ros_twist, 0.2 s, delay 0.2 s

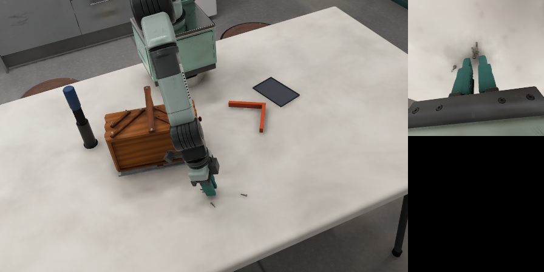R 585 -117 20, 10 18 -98, -86 51 0, 14. Camera 1240 -337 920, -67 22 -70, 39 92 -8

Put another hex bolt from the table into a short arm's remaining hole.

twist: {linear: {x: 0.000, y: -0.001, z: -0.009}, angular: {x: 0.00, y: 0.00, z: 0.00}}
gripper: {position: 0.014}
